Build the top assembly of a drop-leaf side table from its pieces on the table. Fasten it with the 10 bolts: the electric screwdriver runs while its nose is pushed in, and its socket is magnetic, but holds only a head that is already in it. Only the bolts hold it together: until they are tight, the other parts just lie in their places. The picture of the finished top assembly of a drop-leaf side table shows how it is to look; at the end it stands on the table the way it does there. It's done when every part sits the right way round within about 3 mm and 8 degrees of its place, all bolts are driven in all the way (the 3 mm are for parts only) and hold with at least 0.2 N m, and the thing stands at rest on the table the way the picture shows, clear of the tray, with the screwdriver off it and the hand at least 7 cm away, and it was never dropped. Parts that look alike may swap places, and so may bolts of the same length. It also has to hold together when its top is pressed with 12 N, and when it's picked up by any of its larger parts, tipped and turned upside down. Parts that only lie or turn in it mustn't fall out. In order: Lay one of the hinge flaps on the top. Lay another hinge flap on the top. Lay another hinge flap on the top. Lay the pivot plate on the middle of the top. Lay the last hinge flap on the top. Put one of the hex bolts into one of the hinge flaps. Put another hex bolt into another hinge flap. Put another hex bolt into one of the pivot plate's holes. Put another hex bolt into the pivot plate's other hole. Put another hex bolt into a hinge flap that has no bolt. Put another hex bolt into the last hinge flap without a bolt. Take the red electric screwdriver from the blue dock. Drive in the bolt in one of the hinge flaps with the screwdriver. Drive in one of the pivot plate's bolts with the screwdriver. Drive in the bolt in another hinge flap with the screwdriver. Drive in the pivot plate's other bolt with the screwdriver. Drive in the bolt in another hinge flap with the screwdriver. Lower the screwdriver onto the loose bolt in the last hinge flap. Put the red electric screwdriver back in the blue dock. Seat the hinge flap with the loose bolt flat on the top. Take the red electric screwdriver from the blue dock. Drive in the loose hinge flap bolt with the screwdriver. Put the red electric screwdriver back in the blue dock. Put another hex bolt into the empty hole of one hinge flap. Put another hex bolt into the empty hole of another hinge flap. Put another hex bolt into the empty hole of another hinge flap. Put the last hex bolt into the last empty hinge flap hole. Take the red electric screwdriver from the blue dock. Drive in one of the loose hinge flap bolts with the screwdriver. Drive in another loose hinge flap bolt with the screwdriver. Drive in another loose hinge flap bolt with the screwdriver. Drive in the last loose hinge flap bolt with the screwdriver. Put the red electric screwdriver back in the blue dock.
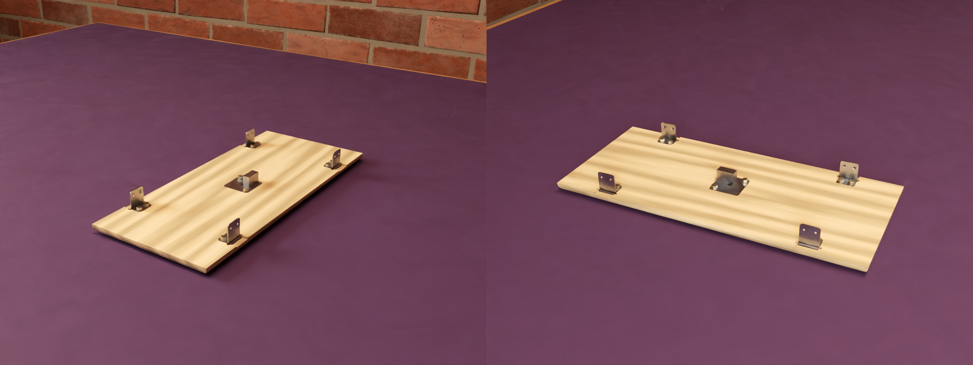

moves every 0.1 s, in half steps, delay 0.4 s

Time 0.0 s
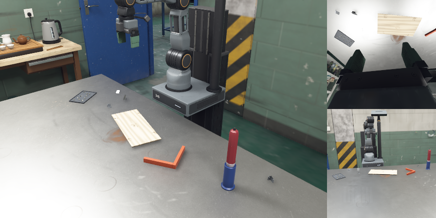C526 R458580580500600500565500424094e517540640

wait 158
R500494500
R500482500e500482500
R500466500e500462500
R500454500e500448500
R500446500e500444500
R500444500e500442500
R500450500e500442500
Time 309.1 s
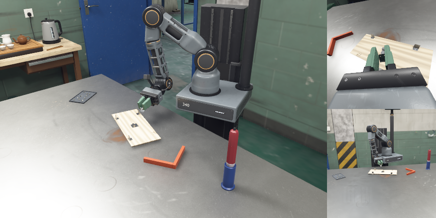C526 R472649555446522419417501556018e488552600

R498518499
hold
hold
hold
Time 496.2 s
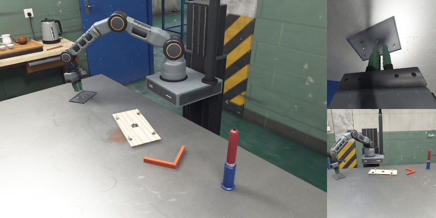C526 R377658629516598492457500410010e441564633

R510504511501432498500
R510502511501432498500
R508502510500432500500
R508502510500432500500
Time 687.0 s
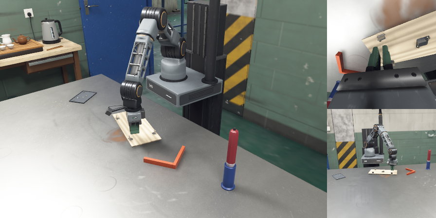C526 R466658519500600501481499598010e489549577

R452504558502568501500
R454506559502568504500
R456508560502566504500
R455506561502566501500
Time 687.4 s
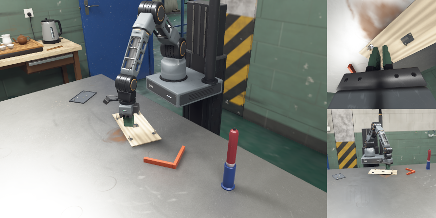C526 R457656531499600501524499597010e485545583

R454502559502566501500
R453500560503566502500
R456502562503566502500
R456504562503566502500
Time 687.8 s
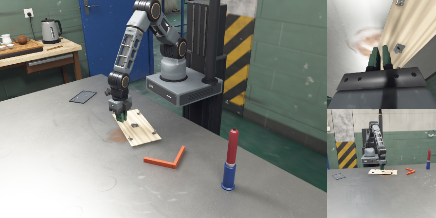C526 R447658544498600503568499573010e480543588

R456504562503566502500
R454504563504566500500
R454504563503566499500
R455504561503566499500
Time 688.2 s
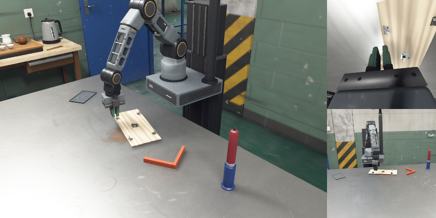C526 R437658557499600505595499531010e474542594

R456502560504566500500
R455502557503566499500
R454502559503566499500
R452500558503566499500
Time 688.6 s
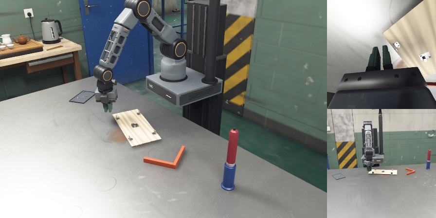C526 R427659571503600507598499481010e468543600

R453502556503566499500
R453502556503566499500
R453502556501564498500
R451504559501566498500
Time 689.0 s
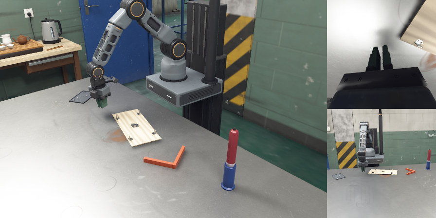C526 R418659582506600507581499441010e463544605

R450504561501566498500
R454504559502566497500
R457506558501566498500
R458506559501566498500
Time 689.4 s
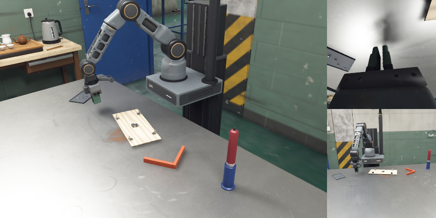C526 R408660595510599504543499410010e457547611

R457504561499566497500
R457504558499566497500
R453504556498566499500
R455506557498566499500
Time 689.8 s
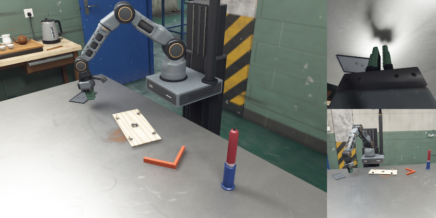C526 R398661609513599498487500401010e450552621

R454506559498564499500
R456504555499560497500
R462502549500552500500
R473500535500536500500
